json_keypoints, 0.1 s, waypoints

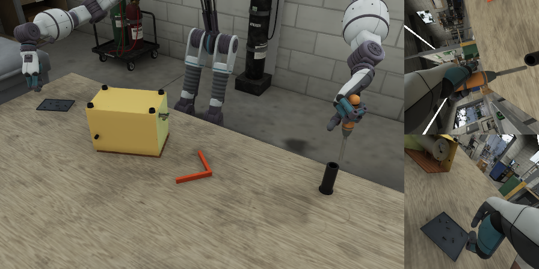R 725 -454 90, 0 0 -100, 81 59 0, 2, tips 24 41 133, 27 74 135, 8 54 93. L 676 883 305, 64 66 -39, -72 70 0, 0, tips 83 -118 98, 31 -49 100, 8 -47 87. Base. Camera 1609 871 856, -71 -39 -58, -48 88 0
{"right": {"points": [725.3, -454.9, 210.1, 716.3, -461.0, 90.1, 734.4, -447.8, 90.2], "thumb": [23.7, 41.2, 133.0], "index": [26.7, 74.2, 134.8], "middle": [8.1, 53.9, 93.0]}, "left": {"points": [598.8, 803.9, 351.6, 668.8, 890.1, 304.9, 683.1, 876.2, 304.9], "thumb": [83.0, -118.3, 98.2], "index": [30.8, -49.1, 100.2], "middle": [7.6, -47.5, 86.6]}, "base": [0.0, 0.0, 0.000]}

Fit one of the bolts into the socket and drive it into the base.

{"right": {"points": [725.1, -455.2, 210.2, 716.0, -461.3, 90.2, 734.3, -448.0, 90.2], "thumb": [23.6, 41.2, 133.0], "index": [26.3, 74.4, 134.8], "middle": [8.9, 54.2, 93.1]}, "left": {"points": [598.0, 802.9, 351.7, 667.8, 888.9, 304.5, 682.2, 875.0, 304.6], "thumb": [83.7, -117.6, 98.8], "index": [30.8, -48.2, 92.2], "middle": [7.6, -50.5, 78.6]}, "base": [0.0, -0.2, 0.000]}
